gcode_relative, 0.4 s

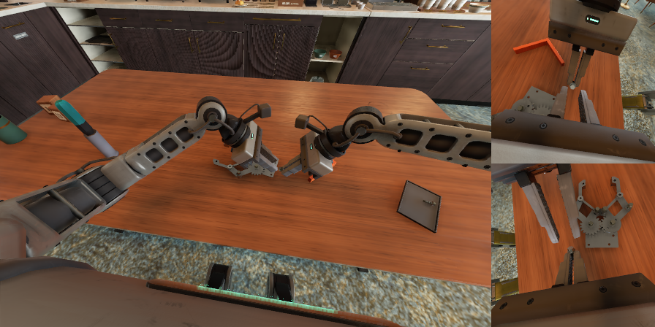R 400 -68 865, 1 54 -84, 100 -2 -1, 5. L 400 -24 891, 0 -71 -71, -100 0 0, 22. Base. Head 8 52. Camera 114 10 1246, 61 8 -79, 14 -99 0

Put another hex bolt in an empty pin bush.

T1 G91 G1 X-0.3 Y2.8 Z0.0 A0.1 B-0.2 C0.8 S0.0
